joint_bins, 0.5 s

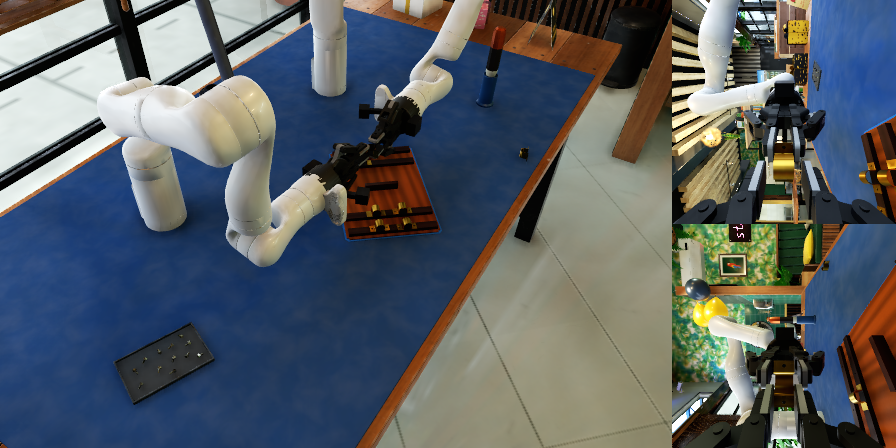R joints -17 67 -10 125 -83 79 100, 401 -72 910, 8 100 0, 0 0 -100, 17. L joints -16 72 -28 124 -94 64 104, 410 -13 910, 8 -100 1, 0 -1 -100, 32. Camera 875 -877 1617, -40 60 -70, 83 55 0

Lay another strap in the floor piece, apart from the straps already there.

128 128 128 128 128 128 128 38 128 128 128 127 129 128 127 39
